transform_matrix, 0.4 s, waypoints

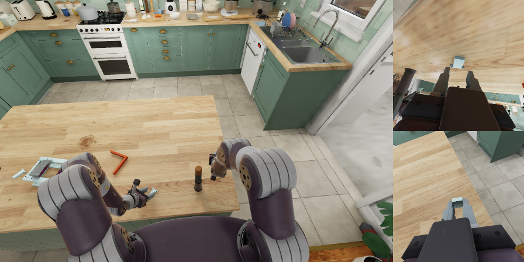R 541 -176 109, 75 -16 -64, -21 -98 0, 22. L 378 221 41, 52 -38 -76, 59 81 0, 41. Base. Camera 20 -6 959, 64 -6 -76, -9 -100 0
right matrix: 0.628 -0.213 0.748 0.541 -0.140 -0.977 -0.160 -0.176 0.765 -0.004 -0.644 0.109; gripper: 0.022
left matrix: -0.614 0.591 0.523 0.378 0.452 0.807 -0.380 0.221 -0.647 0.003 -0.763 0.041; gripper: 0.041
base: 0.000 0.000 0.000

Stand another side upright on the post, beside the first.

right gripper: 0.020
left matrix: -0.614 0.591 0.523 0.372 0.452 0.807 -0.380 0.221 -0.647 0.004 -0.763 0.032; gripper: 0.038
